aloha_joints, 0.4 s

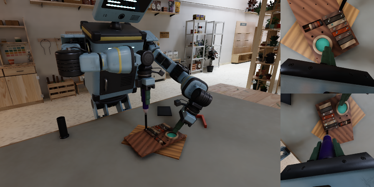R joints 105 19 -90 105 -96 90 3, 423 -29 193, 1 0 -100, 99 -13 1, 34. L joints 79 12 -63 50 86 -89 -100, 533 73 44, -34 -41 -85, -76 64 0, 0. Torso joints 456. Base. Camera 1022 -445 472, -80 51 -31, 55 83 -3
[1.372, 0.216, -1.093, 0.869, 1.506, -1.550, -1.753, 0.00, 1.835, 0.336, -1.566, 1.831, -1.669, 1.563, 0.055, 0.31, 0.456, 0.000, 0.000, 0.000]

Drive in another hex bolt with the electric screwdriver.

[1.366, 0.211, -1.100, 0.855, 1.498, -1.542, -1.760, 0.00, 1.835, 0.334, -1.569, 1.826, -1.670, 1.560, -0.017, 0.18, 0.456, 0.000, 0.000, 0.000]
